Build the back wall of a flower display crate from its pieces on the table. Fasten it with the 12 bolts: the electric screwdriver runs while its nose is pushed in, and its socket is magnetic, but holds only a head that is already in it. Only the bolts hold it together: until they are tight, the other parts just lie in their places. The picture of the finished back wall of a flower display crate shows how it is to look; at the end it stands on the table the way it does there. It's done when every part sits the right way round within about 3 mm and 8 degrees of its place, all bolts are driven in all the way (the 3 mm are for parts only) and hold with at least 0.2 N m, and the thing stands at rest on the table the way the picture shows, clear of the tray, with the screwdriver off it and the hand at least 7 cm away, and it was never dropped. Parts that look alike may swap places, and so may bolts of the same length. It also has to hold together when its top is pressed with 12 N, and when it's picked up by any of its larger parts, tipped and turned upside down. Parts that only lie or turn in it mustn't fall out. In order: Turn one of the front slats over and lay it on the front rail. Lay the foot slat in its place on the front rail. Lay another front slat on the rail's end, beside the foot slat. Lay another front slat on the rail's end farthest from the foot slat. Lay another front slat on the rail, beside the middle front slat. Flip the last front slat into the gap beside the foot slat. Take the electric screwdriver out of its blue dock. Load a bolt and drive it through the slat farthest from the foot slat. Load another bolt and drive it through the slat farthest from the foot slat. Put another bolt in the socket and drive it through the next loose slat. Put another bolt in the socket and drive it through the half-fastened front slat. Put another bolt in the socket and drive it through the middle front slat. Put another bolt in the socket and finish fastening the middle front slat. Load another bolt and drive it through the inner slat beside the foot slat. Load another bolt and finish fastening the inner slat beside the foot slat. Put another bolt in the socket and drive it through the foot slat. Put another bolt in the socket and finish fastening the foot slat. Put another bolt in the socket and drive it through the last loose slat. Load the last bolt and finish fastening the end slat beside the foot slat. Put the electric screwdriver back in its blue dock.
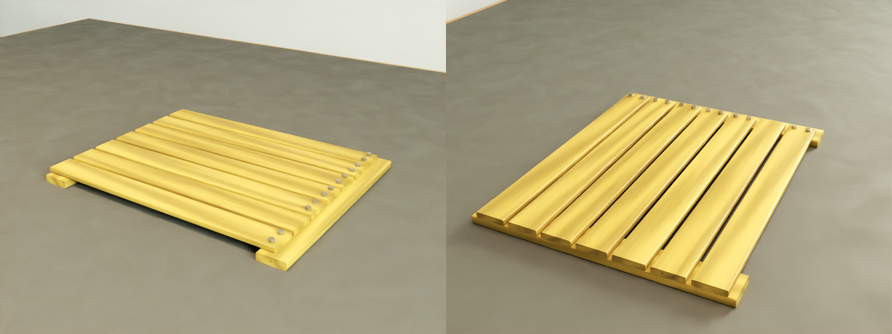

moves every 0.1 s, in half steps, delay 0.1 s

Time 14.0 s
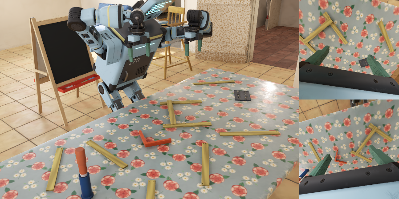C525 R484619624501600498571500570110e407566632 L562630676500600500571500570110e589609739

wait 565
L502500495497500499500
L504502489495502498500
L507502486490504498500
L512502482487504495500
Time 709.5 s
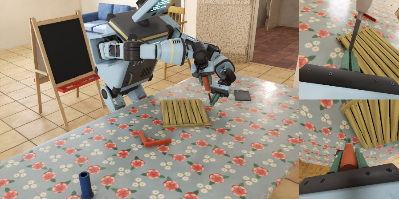C525 R570652608527590534406517530034e479598587 L580688620444551434424500565003e600647730

R502506504
R503506503 L497494497
R503506501 L497492497
R500506500 L497492497
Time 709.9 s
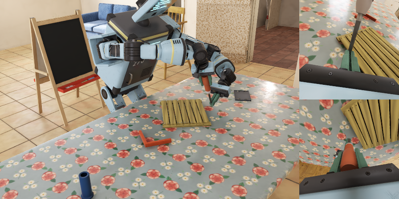C525 R571653608527590534406517530034e479598587 L580688620444550434424500564002e600647731

R497500499
R497494499
R497494499
R500498500
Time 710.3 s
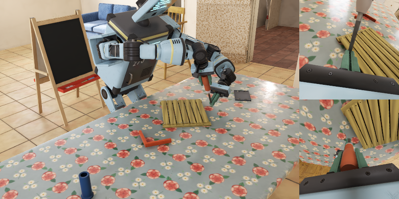C525 R570652608528590534406518530034e478598587 L580687619444550434424500565002e600647730

hold
hold
hold
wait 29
L500500500498500501514
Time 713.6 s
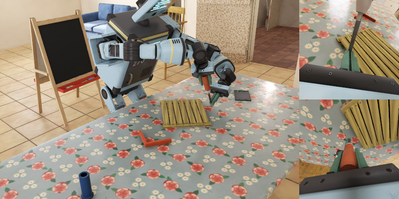C525 R570652607527590534406517530034e478598587 L580687619444550434424500565002e600647730

L500500500498500501511
hold
hold
R500496500 L502500504
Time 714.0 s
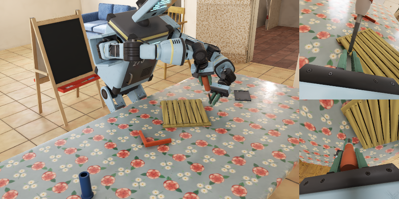C525 R570652608528590534406518530034e478598587 L580687619444549433424500565013e600647730

R499494498 L506494508
R497492497 L515490520504498500500
R496490495 L528490534512494503500
R490490491497500503500 L542492547523486507500
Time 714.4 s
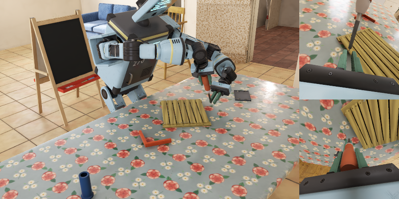C525 R570651607528590534406518530034e478598587 L583685623445551434422497563013e602645734

R480496485489500509500 L554498559536476513500
R467504475480500515500 L563506568547468517497
R452514466473500523500 L568512575556460517509
R450518461470500526500 L570516579557456516500
